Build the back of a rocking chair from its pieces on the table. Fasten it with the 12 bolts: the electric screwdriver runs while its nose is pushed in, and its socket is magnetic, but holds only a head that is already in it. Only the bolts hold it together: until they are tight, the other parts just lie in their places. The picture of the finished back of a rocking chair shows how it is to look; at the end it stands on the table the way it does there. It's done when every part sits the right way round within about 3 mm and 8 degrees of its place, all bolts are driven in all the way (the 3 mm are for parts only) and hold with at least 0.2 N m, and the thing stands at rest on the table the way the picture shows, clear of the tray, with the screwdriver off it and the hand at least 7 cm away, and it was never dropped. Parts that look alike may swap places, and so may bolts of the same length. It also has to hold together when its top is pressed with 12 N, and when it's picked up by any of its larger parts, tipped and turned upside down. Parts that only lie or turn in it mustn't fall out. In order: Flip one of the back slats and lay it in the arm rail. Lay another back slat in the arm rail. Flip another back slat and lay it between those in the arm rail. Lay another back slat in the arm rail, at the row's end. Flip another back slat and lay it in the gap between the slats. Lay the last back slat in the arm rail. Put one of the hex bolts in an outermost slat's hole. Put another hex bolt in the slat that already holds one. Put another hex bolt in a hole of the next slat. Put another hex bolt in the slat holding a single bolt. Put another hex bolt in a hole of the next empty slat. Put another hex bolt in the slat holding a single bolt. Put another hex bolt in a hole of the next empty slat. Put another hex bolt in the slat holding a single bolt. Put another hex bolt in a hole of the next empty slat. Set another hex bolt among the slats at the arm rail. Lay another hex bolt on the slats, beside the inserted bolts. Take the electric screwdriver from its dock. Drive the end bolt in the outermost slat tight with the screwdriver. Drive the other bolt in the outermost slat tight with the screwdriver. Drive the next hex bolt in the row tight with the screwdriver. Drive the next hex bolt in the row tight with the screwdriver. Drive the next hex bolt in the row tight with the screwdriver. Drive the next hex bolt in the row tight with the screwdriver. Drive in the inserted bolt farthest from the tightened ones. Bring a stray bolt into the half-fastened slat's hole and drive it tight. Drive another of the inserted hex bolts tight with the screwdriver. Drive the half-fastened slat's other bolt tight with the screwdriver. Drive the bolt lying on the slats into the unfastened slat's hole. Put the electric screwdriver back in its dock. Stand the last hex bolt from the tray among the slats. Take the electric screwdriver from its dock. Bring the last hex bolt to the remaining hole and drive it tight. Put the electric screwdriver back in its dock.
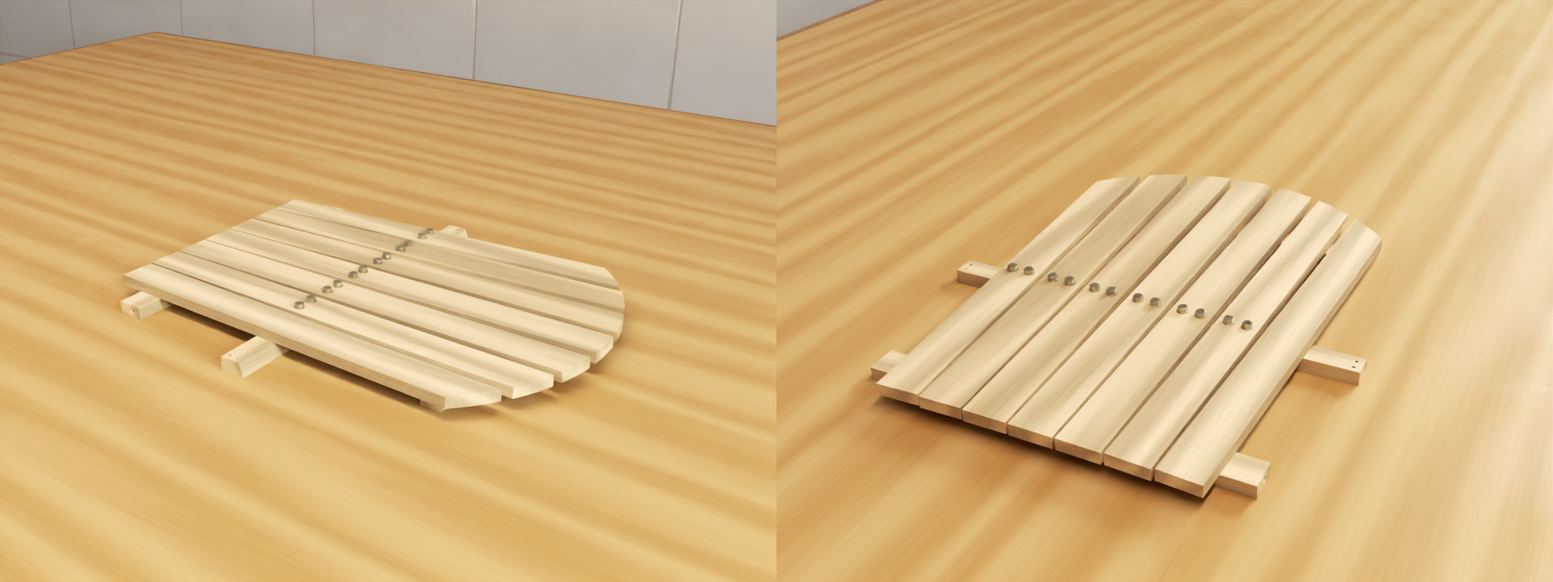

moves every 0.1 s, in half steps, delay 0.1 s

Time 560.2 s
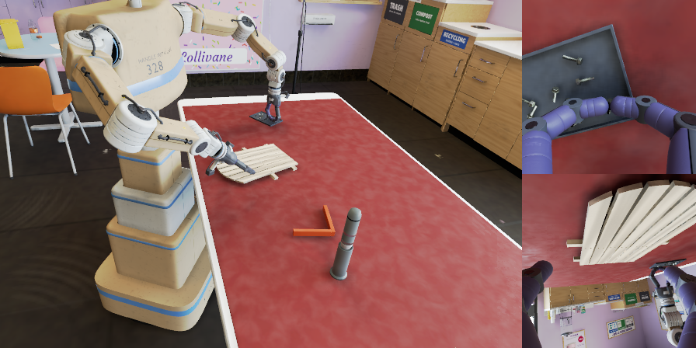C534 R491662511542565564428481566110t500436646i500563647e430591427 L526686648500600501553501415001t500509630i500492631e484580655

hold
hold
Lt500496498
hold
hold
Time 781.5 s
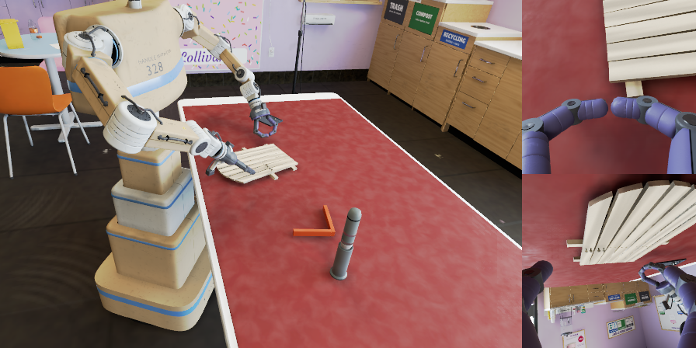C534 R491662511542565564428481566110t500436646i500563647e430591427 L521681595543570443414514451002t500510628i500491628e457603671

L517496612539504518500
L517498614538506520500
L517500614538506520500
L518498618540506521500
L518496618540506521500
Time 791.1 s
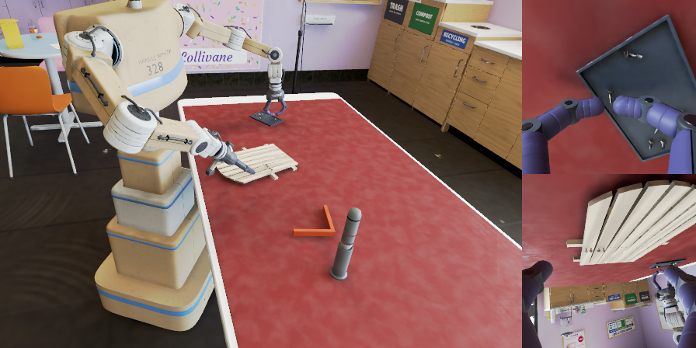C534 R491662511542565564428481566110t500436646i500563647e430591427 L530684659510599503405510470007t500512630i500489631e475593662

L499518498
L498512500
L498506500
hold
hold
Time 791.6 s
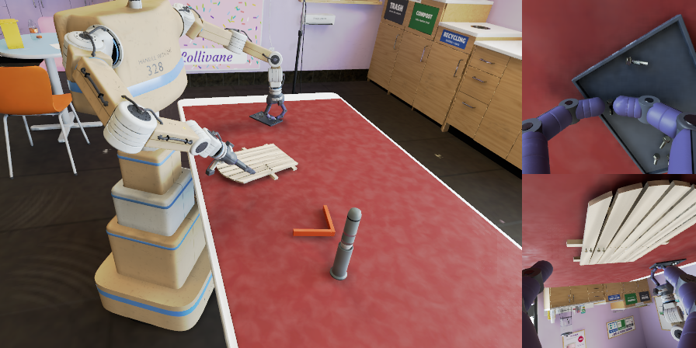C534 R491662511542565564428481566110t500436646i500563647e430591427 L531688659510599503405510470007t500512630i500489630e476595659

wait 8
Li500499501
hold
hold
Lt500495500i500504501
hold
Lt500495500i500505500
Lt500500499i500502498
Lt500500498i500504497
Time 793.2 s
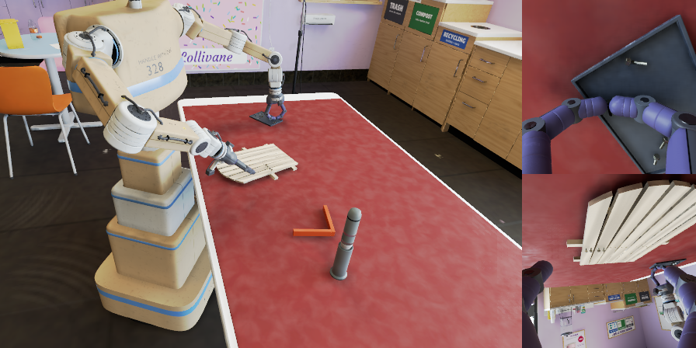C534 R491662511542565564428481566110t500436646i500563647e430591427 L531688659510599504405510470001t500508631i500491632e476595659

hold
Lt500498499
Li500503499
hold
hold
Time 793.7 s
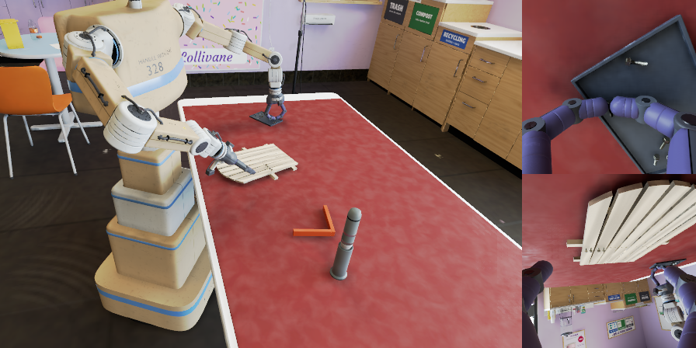C534 R491662511542565564428481566110t500436646i500563647e430591427 L531689659510599503405510470001t500509630i500491630e476595659

L496492499t500497498i500505497
L496480499t500496498i500507497
L497476497
hold
hold
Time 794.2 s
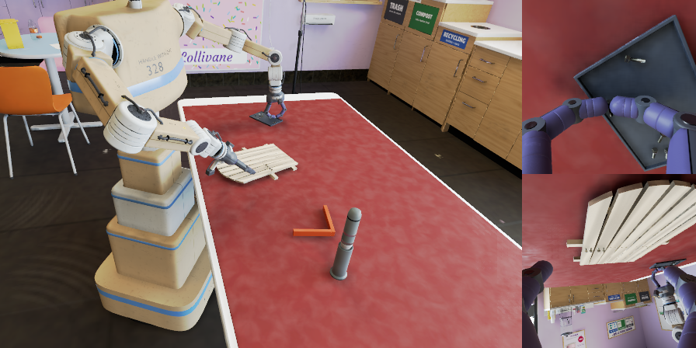C534 R491662511542565564428481566110t500436646i500563647e430591427 L531686659510599504405510470001t500509630i500492631e475594661

L498496500
Li500506496
hold
hold
hold
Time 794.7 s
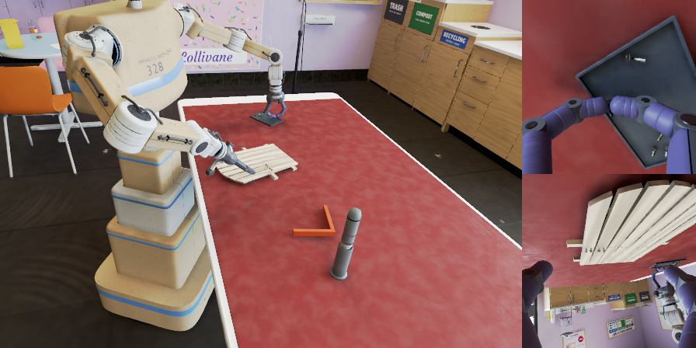C534 R491662511542565564428481566110t500436646i500563647e430591427 L531686659510599503405510470001t500509630i500492631e476594660

hold
L496496499
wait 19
L497494497500500502500
L495494495499500504500
L494494492496500507500
L492496490495500511500
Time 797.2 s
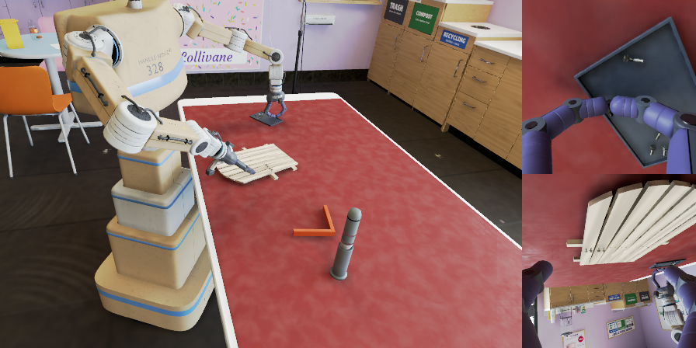C534 R491662511542565564428481566110t500436646i500563647e430591427 L530685659508600503405508470001t500509630i500492631e476594660

L490502489497500512500
L492506490498500508500
L493508494499500504500
L495506497500500502500
hold
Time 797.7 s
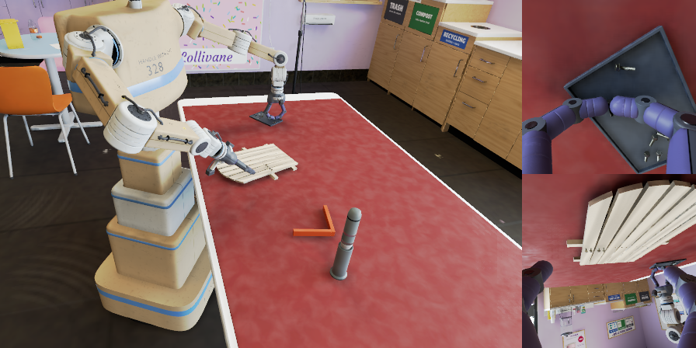C534 R491662511542565564428481566110t500436646i500563647e430591427 L529688657500600500405500470001t500509630i500492631e482594652

L496498499
hold
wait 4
Lt500497498i500504497
Lt500499500i500501500
Lt500502500i500498500
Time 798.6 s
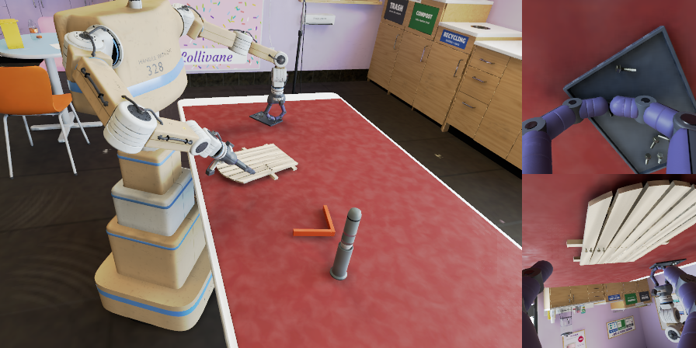C534 R491662511542565564428481566110t500436646i500563647e430591427 L529688657500600500405500470001t500509630i500492631e482594651

Lt500504500i500496500
Lt500505500i500496500
Lt500503500
Li500498500
hold
hold
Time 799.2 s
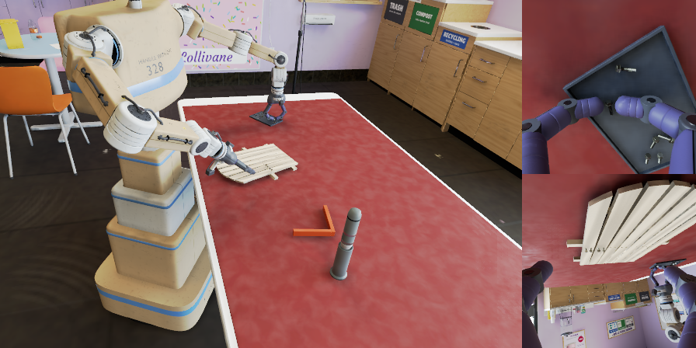C534 R491662511542565564428481566110t500436646i500563647e430591427 L529688657500600500405500470010t500514630i500487631e482594651

hold
L495486497
L496458499
L496442501
L496460499
L495484497
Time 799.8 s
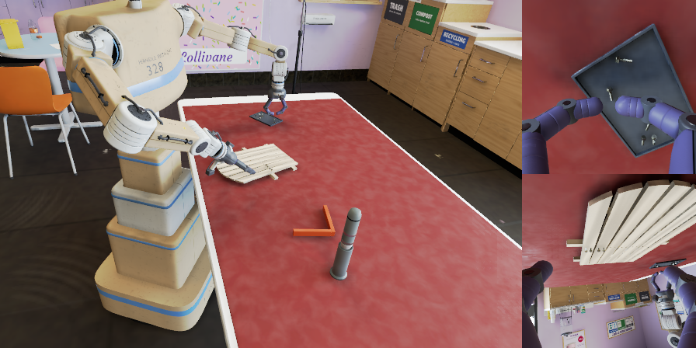C534 R491662511542565564428481566110t500436646i500563647e430591427 L529681657500600500405500470010t500514630i500487631e481592655

hold
hold
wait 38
Lt500498500i500502500
L496498499500490500500t500498499i500503498
L496498501502474500500t500496498i500506497
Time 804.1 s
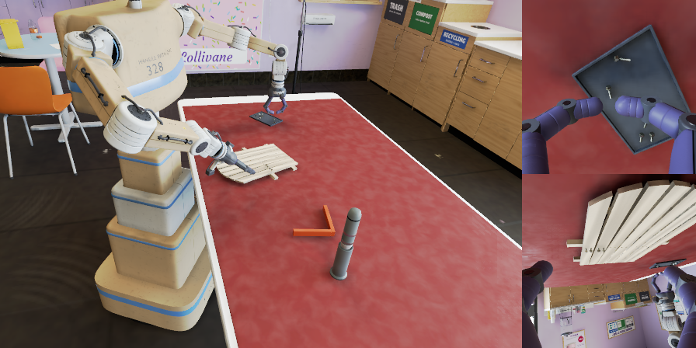C534 R491662511542565564428481566110t500436646i500563647e430591427 L529680657500600500405500470010t500514630i500487631e480591656

L494498500502474500500t500499500i500501500
Lt500500501i500499501
hold
hold
hold
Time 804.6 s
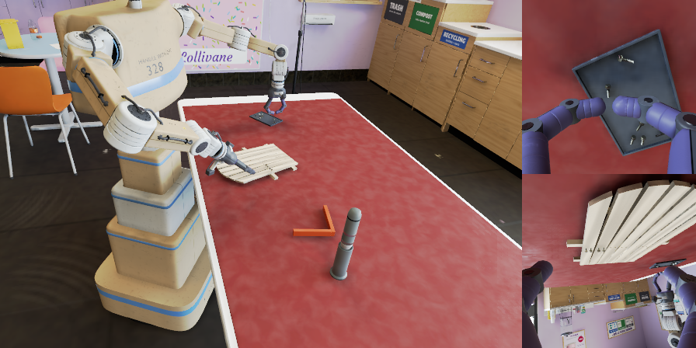C534 R491662511542565564428481566110t500436646i500563647e430591427 L529680658500600501410500457006t500511630i500489630e480591656

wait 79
L496498499
L496508499
L495522497
L495526497
L496522499
L496516499
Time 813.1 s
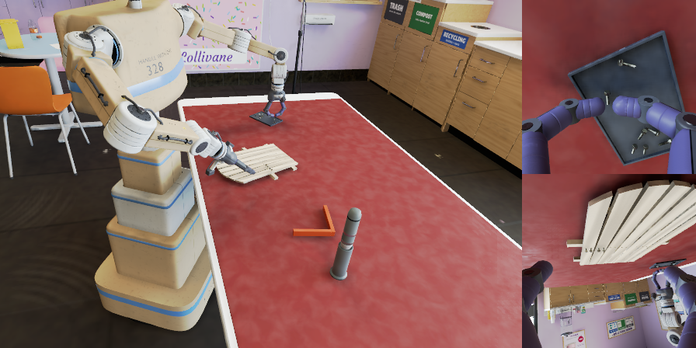C534 R491662511542565564428481566110t500436646i500563647e430591427 L529685658500600500410500457006t500512630i500489630e481593653

L495512497
L495506497
hold
L496496499
hold
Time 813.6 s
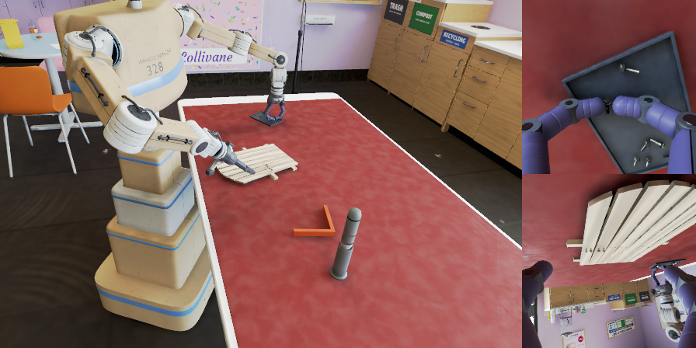C534 R491662511542565564428481566110t500436646i500563647e430591427 L529688657500600500410500457006t500512630i500489630e482595651

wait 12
L497496497
hold
hold
L497494497
hold
hold
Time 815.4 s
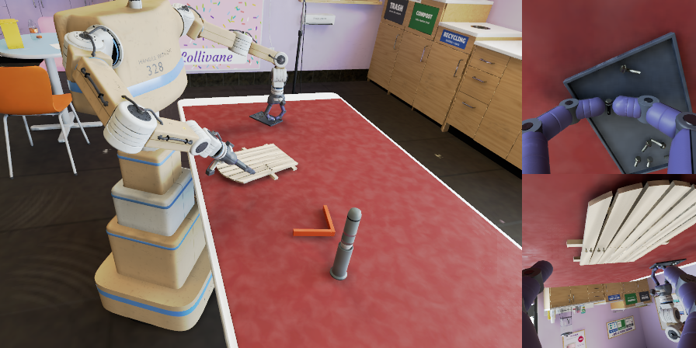C534 R491662511542565564428481566110t500436646i500563647e430591427 L529688657500600500410500457006t500512630i500489630e482595650

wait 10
L494496499
hold
L496496499
L496496499
hold
hold
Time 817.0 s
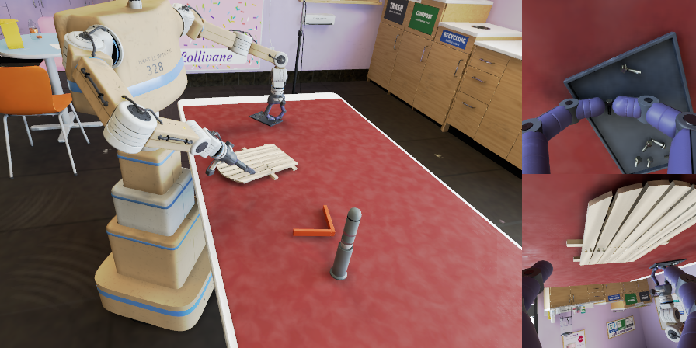C534 R491662511542565564428481566110t500436646i500563647e430591427 L529688658500600500410500457006t500511630i500489630e482595650

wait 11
Lt500495500i500505500
hold
Lt500495500i500505500
Lt500500499i500502499
Lt500500498i500503497
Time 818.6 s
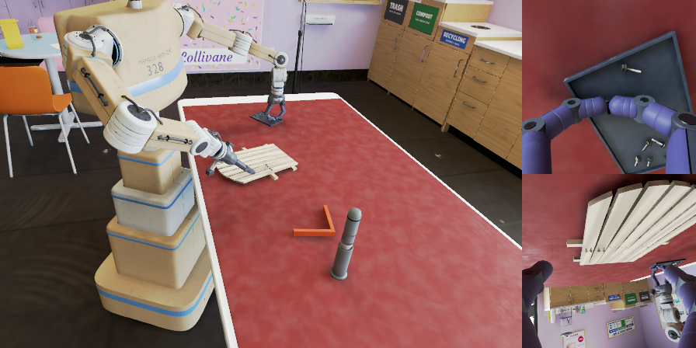C534 R491662511542565564428481566110t500436646i500563647e430591427 L529688658500600501410500457001t500508631i500491631e482595650

hold
Lt500497498i500503498
Lt500497499i500503499
hold
hold
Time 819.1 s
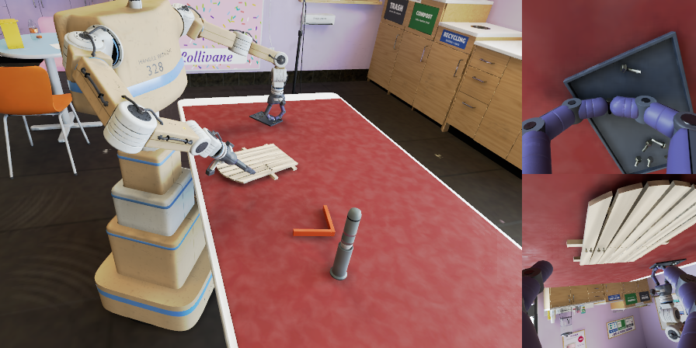C534 R491662511542565564428481566110t500436646i500563647e430591427 L529688658500600500410500457001t500509630i500491630e482595650

hold
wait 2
Li500505498
L494480499t500496498i500507497
L494462499i500507496
L494466499t500495497
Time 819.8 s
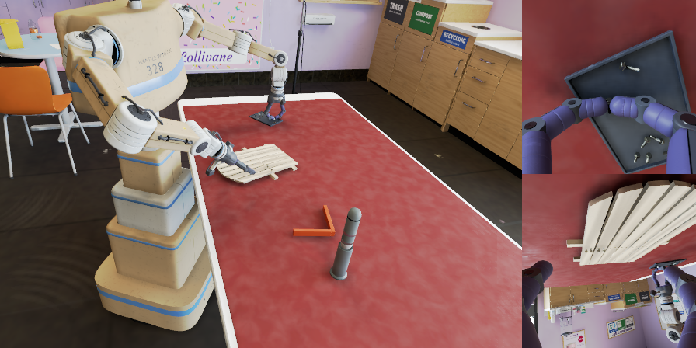C534 R491663511542565564428481566110t500436646i500563647e430591427 L529686658500600501410500457001t500509630i500491631e482594651

L494484499
hold
hold
hold
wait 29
L496494493499498498500
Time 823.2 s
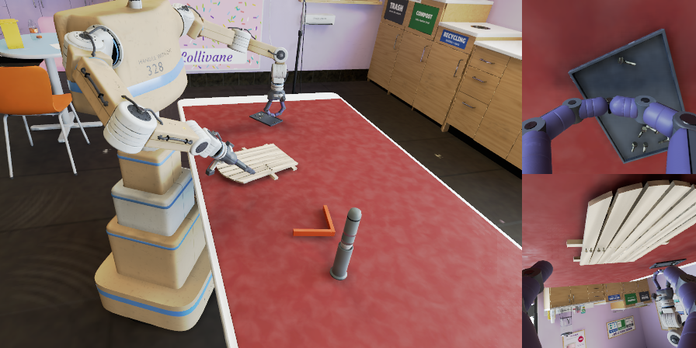C534 R491662511542565564428481566110t500436646i500563647e430591427 L529684658500600501410500457001t500509630i500491631e481593654

L495494486i500507496
L494496482495500497500e496496507
L494494474491500496500
L494492467489498493500
L491490463489498493500
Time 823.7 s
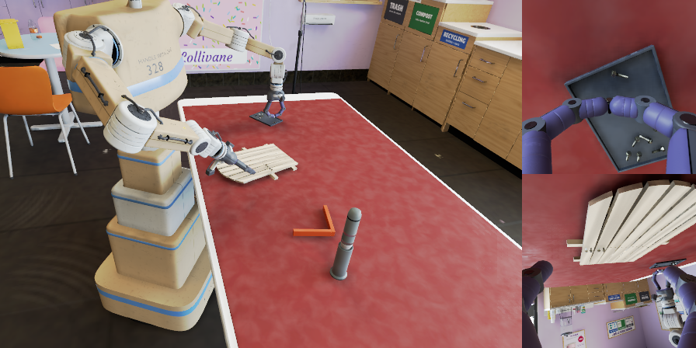C534 R491662511542565564428481566110t500436646i500563647e430591427 L529683653503600496410501456001t500509630i500491631e479593657

L491490463489500493500
L491492461487500493500
L491494461487498493500
L491494461487498493500
L491494463487500493500
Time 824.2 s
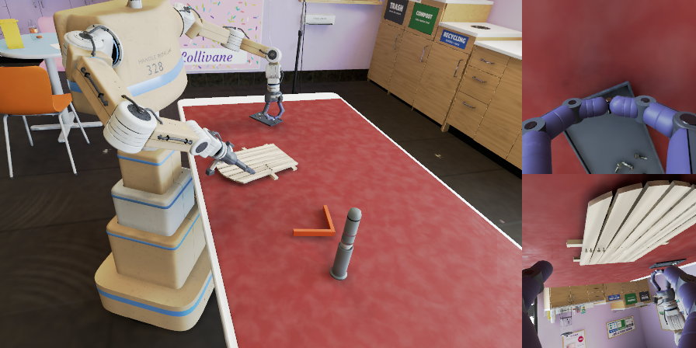C534 R491662511542565564428481566110t500436646i500563647e430591427 L527682643509599486411502455001t500509630i500491631e473594663

L491492461487500493500
L491492463487498493500
L489494462487498493500
L491494461487500493500
L493492463487500493500
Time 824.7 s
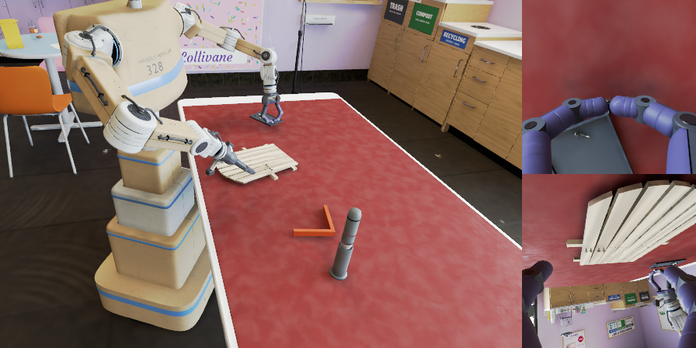C534 R491662511542565564428481566110t500436646i500563647e430591427 L526681634515596477411503454001t500509630i500491631e468595667

L493492461487500493500
L493492463487500493500
L493492461487498493500
L491492461487498493500
L491494461487500493500
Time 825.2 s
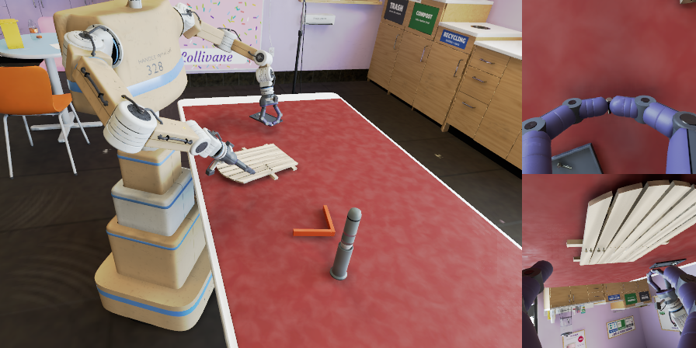C534 R491662511542565564428481566110t500436646i500563647e430591427 L525680622522591466412503453001t500509630i500491631e464597669

L493494461487500493500
L493494461487498493500
L493492461487498493500
L493494461487500493500
L493496461487500493500e496508501
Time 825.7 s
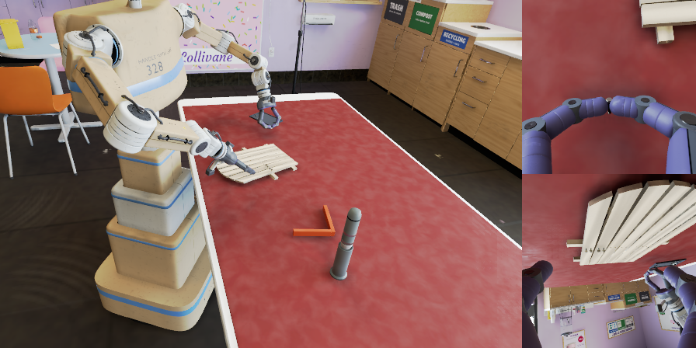C534 R491662511542565564428481566110t500436646i500563647e430591427 L523679613527586457413503451001t500509630i500491631e461599670

L493496461487498493500
L491494461487498493500
L491492461487500493500
L493492461487500493500
L493494461487500493500
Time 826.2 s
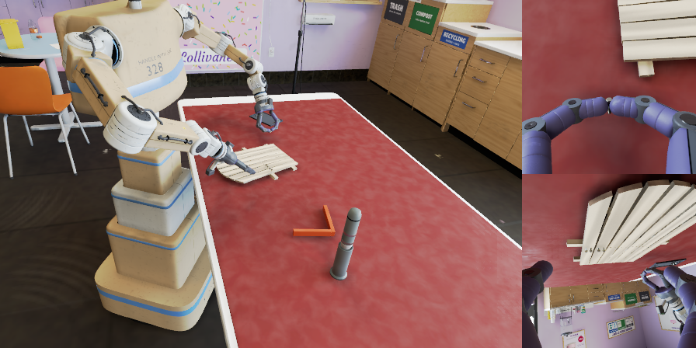C534 R491662511542565564428481566110t500436646i500563647e430591426 L522678603533579448413503450001t500509630i500491631e459602670

L493496461487498493500
L491496461487498493500
L491494461487500493500
L491494461487500493500
L490494465487500493500
